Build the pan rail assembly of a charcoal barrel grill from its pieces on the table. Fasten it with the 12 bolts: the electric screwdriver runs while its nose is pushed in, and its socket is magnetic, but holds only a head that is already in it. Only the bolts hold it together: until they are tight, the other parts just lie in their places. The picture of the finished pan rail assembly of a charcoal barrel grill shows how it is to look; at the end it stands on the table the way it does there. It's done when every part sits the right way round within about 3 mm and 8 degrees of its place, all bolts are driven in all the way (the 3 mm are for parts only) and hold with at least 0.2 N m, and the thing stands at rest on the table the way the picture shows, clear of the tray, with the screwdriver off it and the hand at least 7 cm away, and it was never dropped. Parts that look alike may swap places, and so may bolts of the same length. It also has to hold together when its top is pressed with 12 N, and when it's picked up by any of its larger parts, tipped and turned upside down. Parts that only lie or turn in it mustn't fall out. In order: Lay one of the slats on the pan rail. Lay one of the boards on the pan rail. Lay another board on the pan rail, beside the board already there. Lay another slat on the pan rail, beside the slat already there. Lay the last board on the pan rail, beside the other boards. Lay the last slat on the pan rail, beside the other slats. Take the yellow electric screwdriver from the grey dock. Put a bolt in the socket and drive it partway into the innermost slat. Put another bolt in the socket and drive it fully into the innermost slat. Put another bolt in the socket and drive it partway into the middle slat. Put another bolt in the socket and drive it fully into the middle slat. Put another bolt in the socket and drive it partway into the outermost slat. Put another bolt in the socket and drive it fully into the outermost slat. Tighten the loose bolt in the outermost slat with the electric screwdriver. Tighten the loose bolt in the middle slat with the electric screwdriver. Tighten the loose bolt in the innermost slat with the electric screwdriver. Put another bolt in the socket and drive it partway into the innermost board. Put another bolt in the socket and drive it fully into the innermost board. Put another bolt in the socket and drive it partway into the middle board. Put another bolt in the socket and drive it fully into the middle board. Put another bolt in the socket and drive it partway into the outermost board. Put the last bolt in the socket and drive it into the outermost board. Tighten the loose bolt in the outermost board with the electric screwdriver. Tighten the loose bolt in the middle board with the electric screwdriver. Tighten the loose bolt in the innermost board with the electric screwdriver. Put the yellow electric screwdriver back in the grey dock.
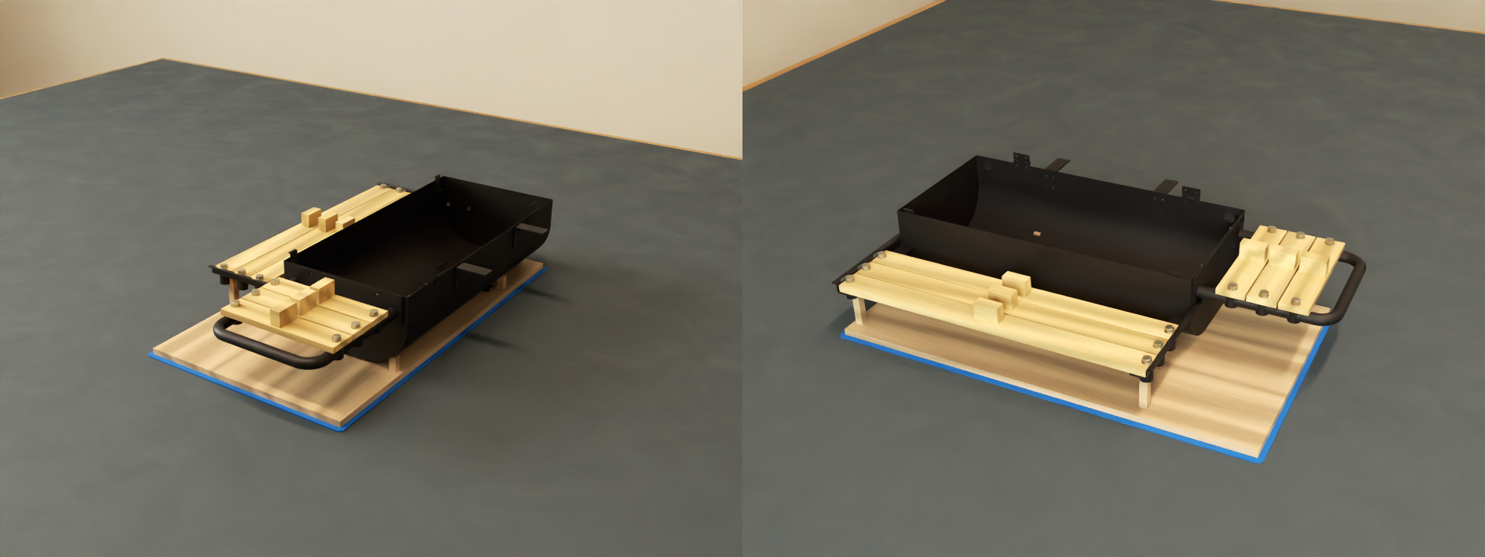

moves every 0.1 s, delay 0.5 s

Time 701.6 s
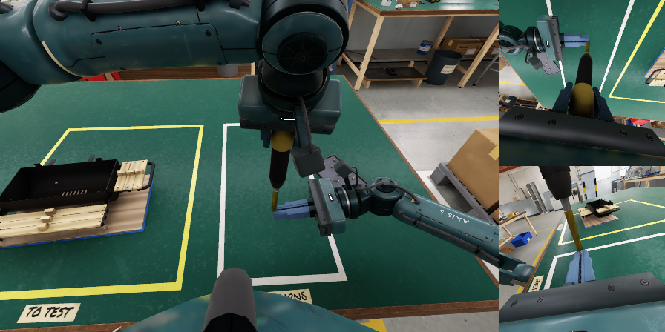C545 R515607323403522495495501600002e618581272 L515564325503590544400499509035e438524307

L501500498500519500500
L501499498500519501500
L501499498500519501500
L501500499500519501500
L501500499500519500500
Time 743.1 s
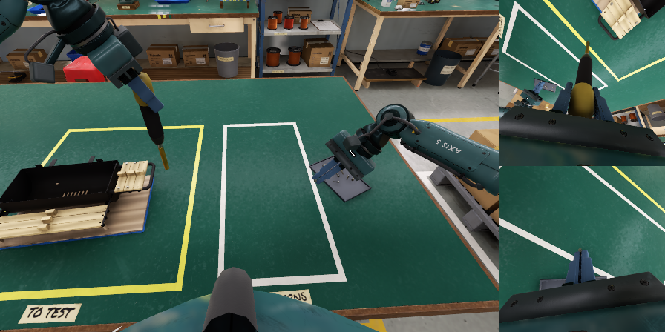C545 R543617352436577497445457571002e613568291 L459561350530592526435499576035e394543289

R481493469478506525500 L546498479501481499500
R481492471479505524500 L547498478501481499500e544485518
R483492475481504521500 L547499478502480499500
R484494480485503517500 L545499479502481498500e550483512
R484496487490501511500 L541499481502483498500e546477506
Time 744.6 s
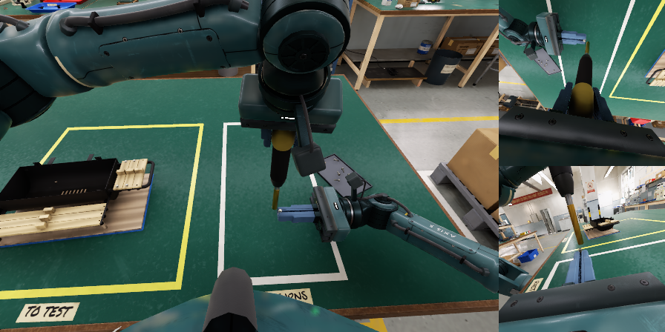C545 R518608323400498494494502600002e614589268 L515563325503590544400500508035e439528308

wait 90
R498499500
R496499501
R494499501
R495500501
R496500501e499498503
R497499501
R498498501
R499497500
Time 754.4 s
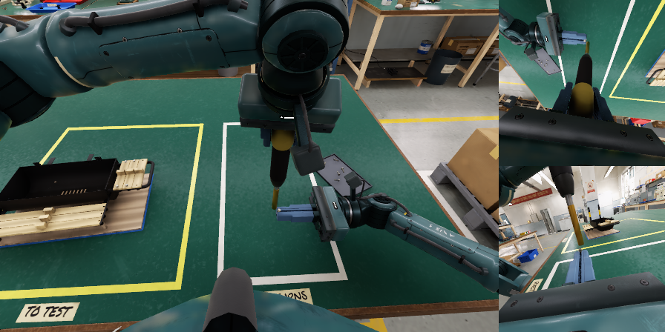C545 R517608323400498494494502600002e614589268 L515563325503590544400500508035e439528308

R500497500
R500497500
R500497500 L500499499500499501500
R500496500
R500500500 L500500500500501500500
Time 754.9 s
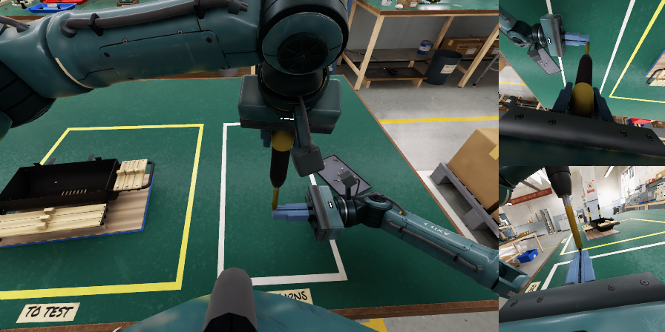C545 R515608323400498494494502600002e613589270 L515564325503590544400500508035e439528308

hold
hold
hold
hold
hold
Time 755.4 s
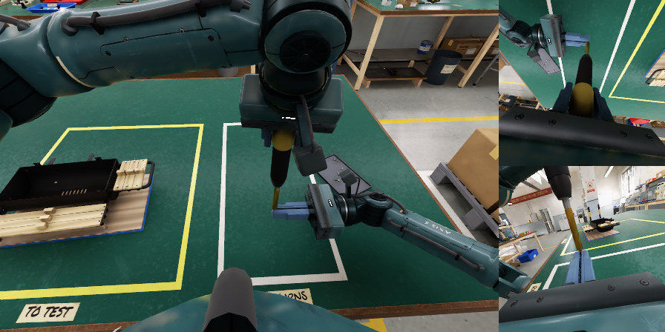C545 R515607323400499494494502600002e613589270 L515563325503590544400500507035e439528308

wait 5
R499499499
R498498499
R498498500
R498498500500501499500
R499499500500501497500
R500499499500500494500
R501499500501499492500
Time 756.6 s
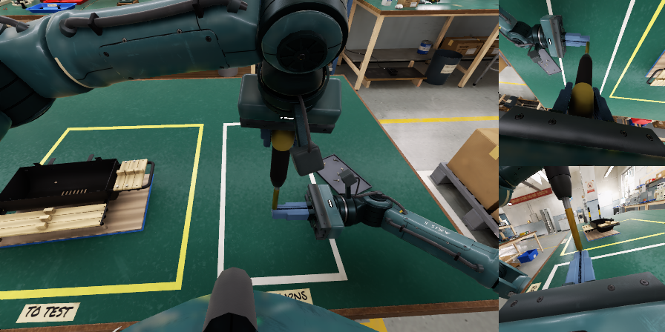C545 R515607323400498494494502600002e613589270 L515564325504590544400500509035e439528308

R501498500501500491500
R502499501501500491500
R502499500500500491500
R502499500500500492500
R501498500500500495500 L500500500
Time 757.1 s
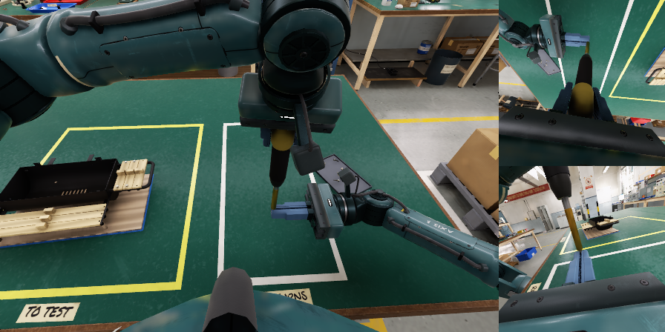C545 R514607323400503495495502600002e615587270 L515563325503590544400499509035e439528308

hold
hold
hold
hold
R500499500
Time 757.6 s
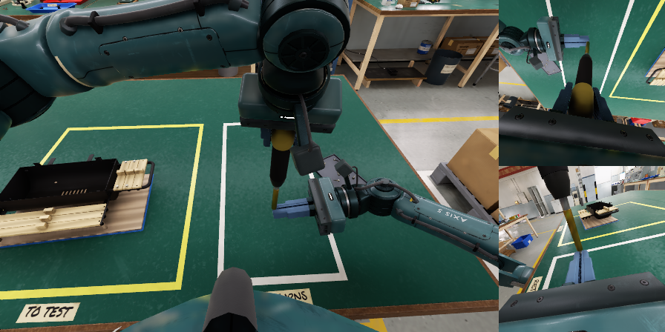C545 R515607323402520495495502600002e618580273 L515563325503590544400499509035e439528308

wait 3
L500500500500502500500
L501500500500508500500
L501499500500513500500
L501499500500517499500
L501500499500519499500
L502500499500519500500
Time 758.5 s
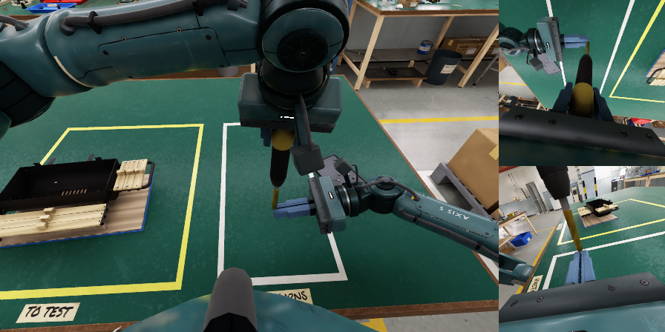C545 R515607323403522494495502600002e619580273 L515563325503590544400500509035e439528308

L502500499500519500500
L502500498500519500500
L501500498500519500500
L501500498500519500500
L501500499499519500500
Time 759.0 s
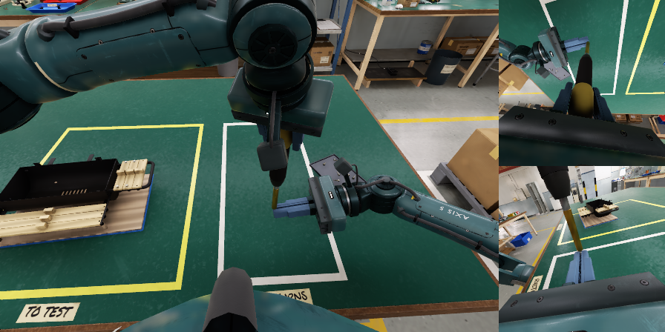C545 R515607323403522494495502600001e619580273 L515563325515590541406500535035e434530308

L501500499499519500500
L501500499500519500500
L501500498500519500500
L501500498500519500500e495504499
L501500498499519500500
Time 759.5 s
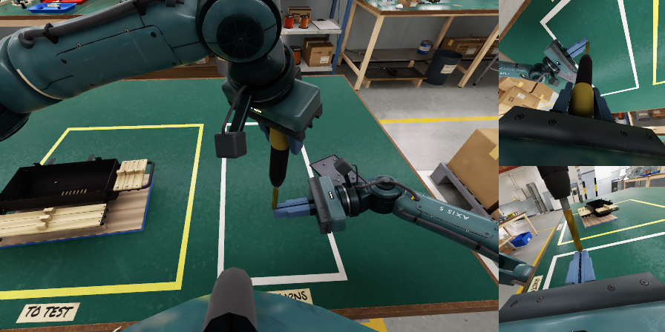C545 R515607323403522494495502600002e619580273 L516563325528590534424500565035e428534307

L501500498499519500500
L501501498499519500500
L501499498500517500500
L500500498500514500500
L500500499499510500500
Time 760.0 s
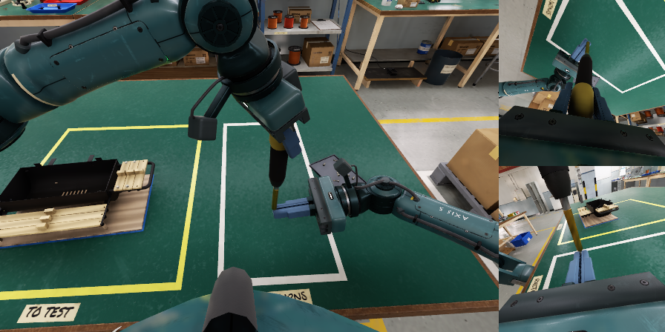C545 R515608323403522494495502600002e618581273 L516564324538590522450499587035e425538306

L500500500499505500500
hold
hold
hold
hold
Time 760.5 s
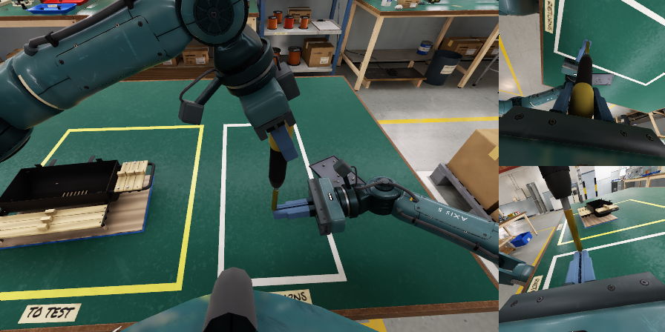C545 R515608323403522494495502600002e618580273 L517564324543590510478499598035e425541306

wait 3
L499500500500497500500
L499500500500491500500
L500500500499486500500
L500500500499483500500
L500500500499482500500
L500500500500481500500
L500500501499481500500
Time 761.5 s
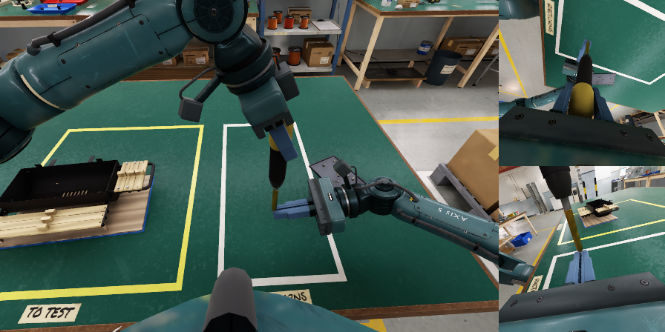C545 R515608323403522494495502600002e618580273 L517564324543590509479500598035e425541306

L500500501499481500500
L499500501499481499500
L499500500500481499500
L499500501499481500500
L499500501499481500500
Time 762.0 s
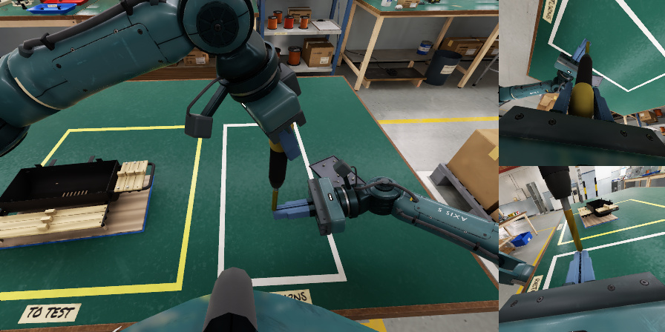C545 R515608323403522494495502600001e618580273 L516565324538590522451499587035e425539306

L499500501499481499500
L499500500500481499500
L499500500500481500500
L499500501499481500500e511492501
L499500501499481499500
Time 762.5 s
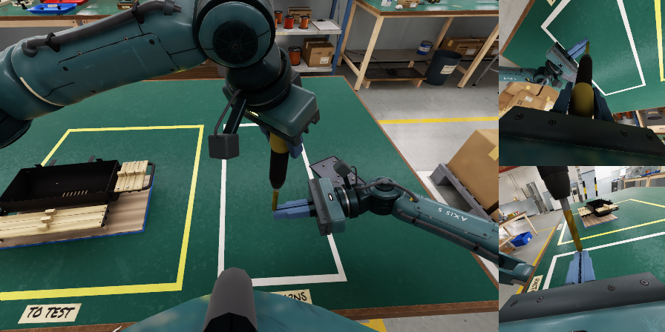C545 R515608323403522494495502600002e618580273 L516565325529590534425499566035e428536307

L499500500500481499500
L499500500500483500500
L499501500500486500500
L499501500500490499500
hold
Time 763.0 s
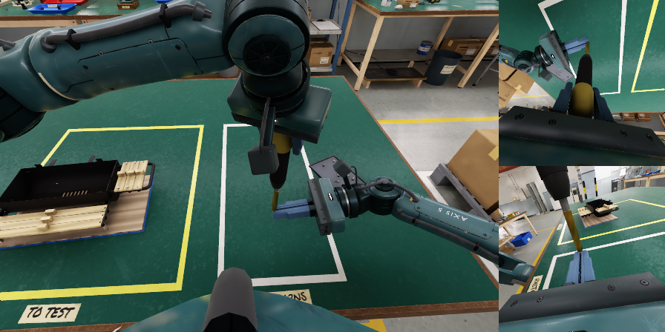C545 R515608323403522494495502600002e618580273 L515564325515590541407499536035e434532308

hold
hold
hold
hold
hold
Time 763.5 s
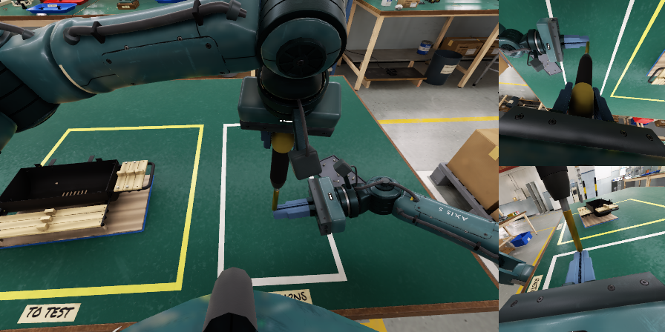C545 R515608323403522494495502600002e618580273 L515564325504590544400499509035e439530308

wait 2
R500501500500500501500
R500504500500500502500
R502504500500500507500
R504503500499500513500
R506502500499500516500
R505501499499500515500
R503501500500500509500
R501501500500500504500
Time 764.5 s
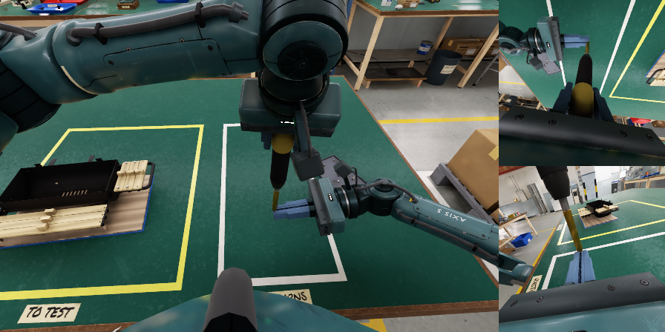C545 R515608323402520494495501600002e618581273 L515565325504590544400500508035e439530308

hold
R500500499
hold
hold
hold
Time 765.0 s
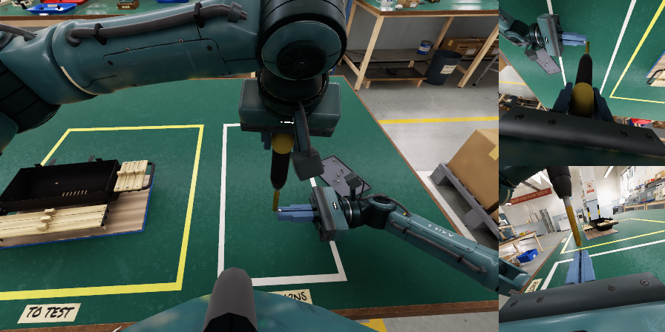C545 R518609324400498494494501600002e614589269 L515565325504590544400500508035e439530308

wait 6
R503500500 L500498500
R510500501500500499500 L500496500e499492499
R519501504500500495500 L500493500e498487498
R527503511501500485500 L499491499e498485497
R533506518501500475500 L499489499
R535506523502500467500 L500486499
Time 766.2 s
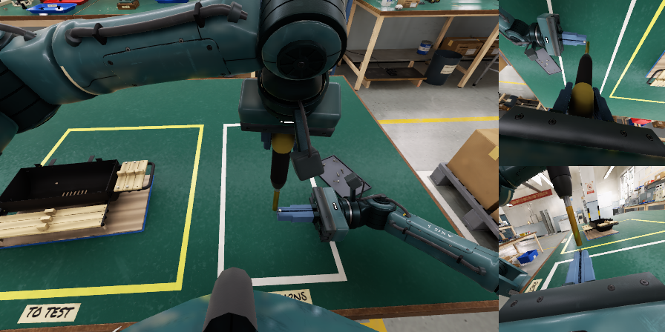C545 R518609323400497494494502600002e613590268 L515565325504590544400500508035e439530308

R536506524502500464500 L499485499e500489498
R537506525502500462500 L496487498
R538507525502500462500 L491489499
R539506525502500462500 L485494499
R541505525502500461500 L481497500
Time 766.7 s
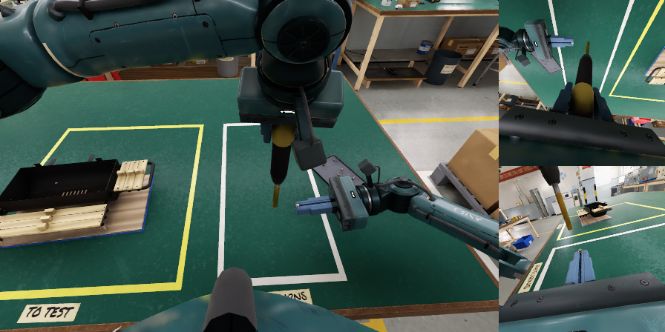C545 R530611329403523494495502600002e620581270 L515561325504590544400500508035e438525307

R542503525502500461500 L480499499
R541502525502500462500 L481499499
R540502524502500464500 L483500500e483496496
R535504521502500468500 L486499500e485492495
R526510515502500476500 L488499500e488491494
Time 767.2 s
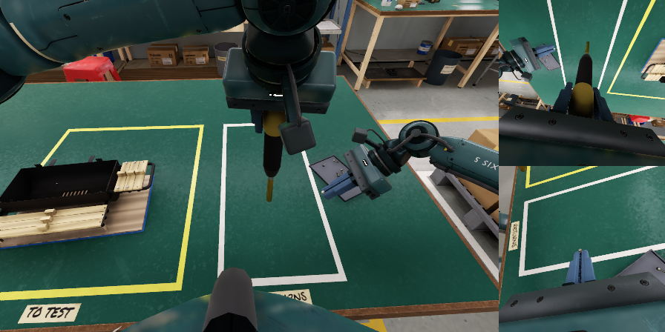C545 R548614342438578496494500600002e623564280 L510556324504590544400500508035e435522306

R515516508501499485500 L492500499499500501500
R506518503 L495501500
R501515500 L499501500500500500500
R499509499 L500501499
hold
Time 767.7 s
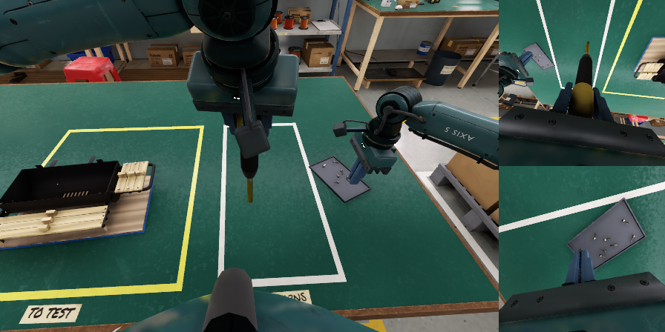C545 R568617354495600501495499600002e616557292 L502557324504590544400500508035e426522305

hold
hold
hold
hold
hold
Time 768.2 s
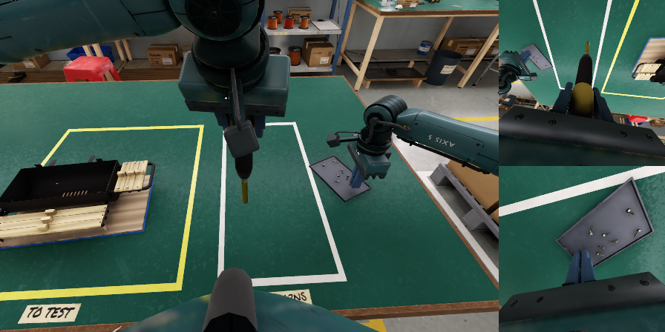C545 R570623356504600501494499600002e613558295 L500557324503590544400500508035e424521304

hold
R500501500
R500503500
R500505500
R499506500
R499505500
R500504500
R500503499
R500503499
R500502500
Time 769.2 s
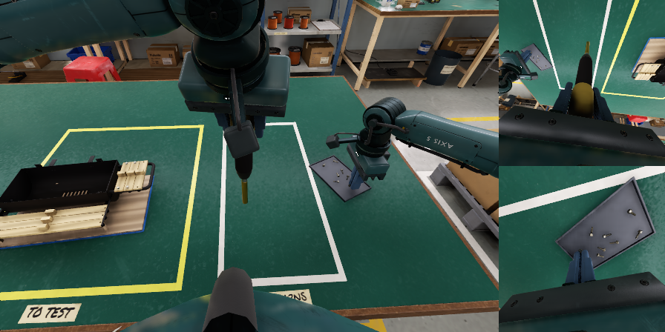C545 R570624356504600501494499600002e612559295 L500557324503590544400500508035e424521304

hold
R500501500
R500502500
R500503500
R500500500
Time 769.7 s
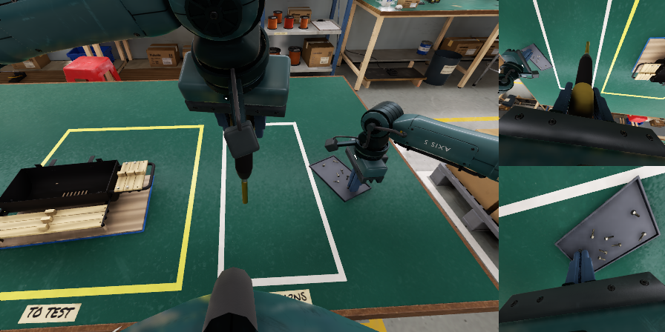C545 R570626356504600501494499600002e612560295 L500557324503590544400500508035e424521304

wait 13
R500500500500500500514
R500500500499501500508
hold
R500500500500500500500
R500498500
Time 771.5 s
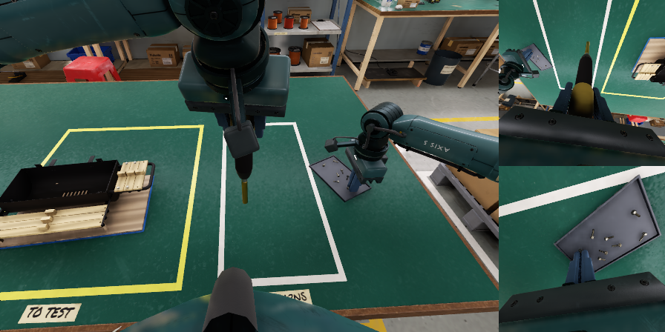C545 R570627356504600501494499600002e612560295 L500557324503590544400500508035e424521304

R500491500
R500487500
R501490500
hold
hold
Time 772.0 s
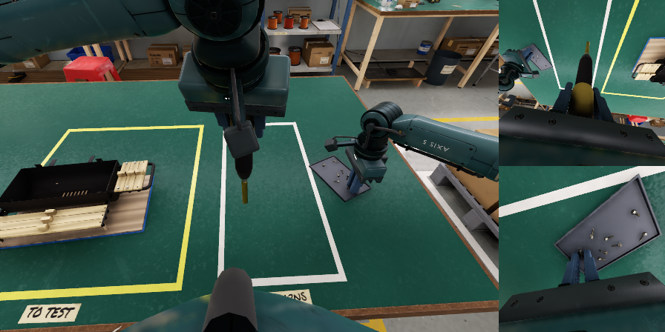C545 R570627356504600501494499600010e612560295 L500557324503590544400500508035e424521304

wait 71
R500500500500500500503
R500501500500500500503
R500503500500501500496
R500505499
R500505499
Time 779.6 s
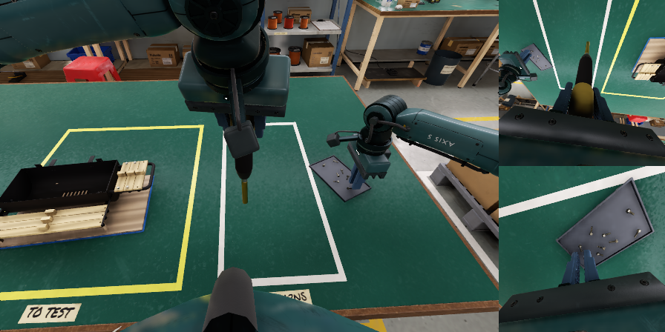C545 R570623356504600501494499600010e613559295 L500557324503590544400500508035e424521304

R500505499
R500504499
R500503500500501500500
R500503500
R500503500
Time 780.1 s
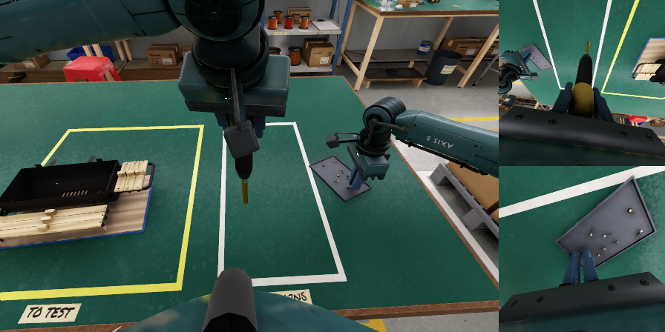C545 R570624356504600501495500600008e612559295 L500557324503590544400500508035e424521304

R500503500
R500502500
R500502500
R500502500
R500500500
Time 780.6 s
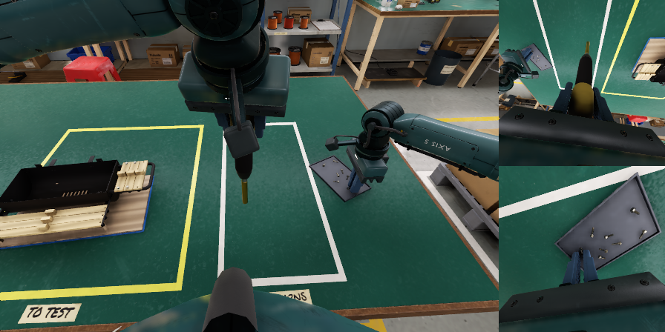C545 R570626355504600501496500600008e612560295 L500557324503590544400500508035e424521304

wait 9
R500500500500500500492
hold
hold
hold
hold
hold
hold
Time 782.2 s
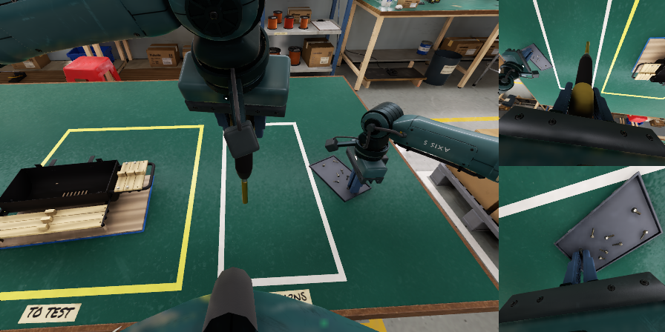C545 R570627355504600501496500600003e612560295 L500557324503590544400500508035e424521304

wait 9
R500496500 L501499500
R499489500 L502500500
R493483496500500505500 L504500500
R483482489499500515500 L506501500
R472485483498499526500 L509501500
R463490478498499534500 L511502500
R457494476498500538500 L512502500
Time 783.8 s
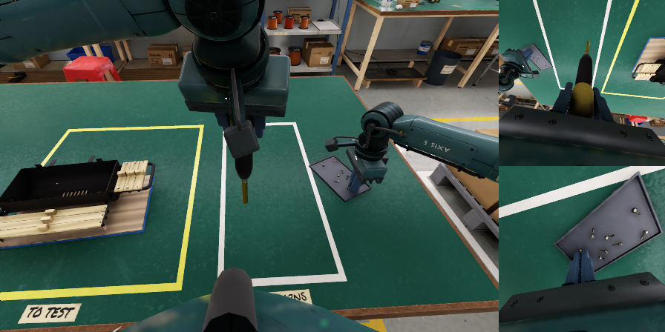C545 R570626355504600501496500600002e612560295 L500557324503590544400500508035e424521304

R456495474498500540500 L514502501
R457493474498500540500 L516502501
R458492475498500540500 L517503501
R459491475498500540500 L515503501
R461490474498500540500 L513503501
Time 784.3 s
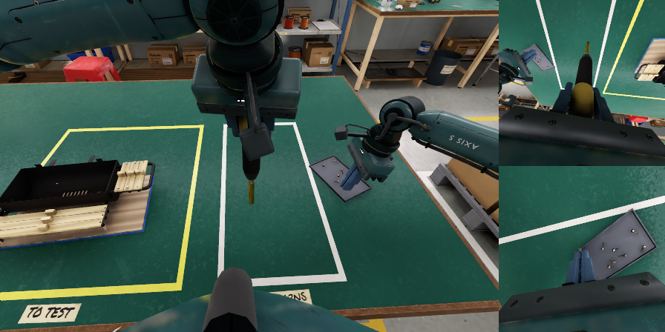C545 R560618349472596498495500600002e618560288 L504558324503590544400500508035e427521305

R463490474499500539500 L510504500
R467491475499500537500 L507506499
R471493479499500530500 L504507499
R475495486499500521500 L502506500
R478496491499500512500 L500505500
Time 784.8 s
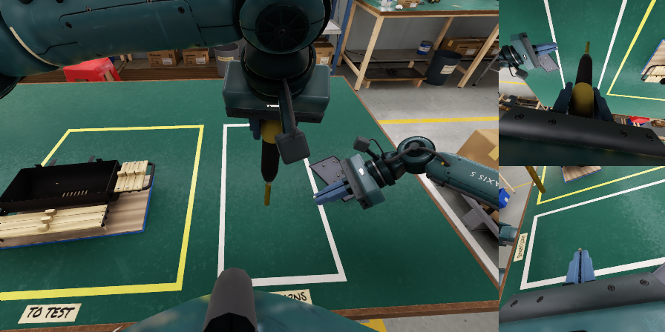C545 R539614336417556495495502600002e623570276 L511560325503590544400500508035e435522306

R481498496 L499503500
R485499498 L499501499
L500500499
hold
hold
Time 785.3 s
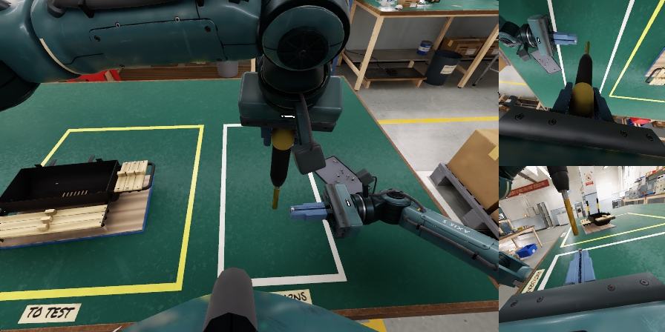C545 R524610325400502494494501600002e616587268 L515563325503590544400500508035e438523307

R500500500
hold
hold
hold
hold
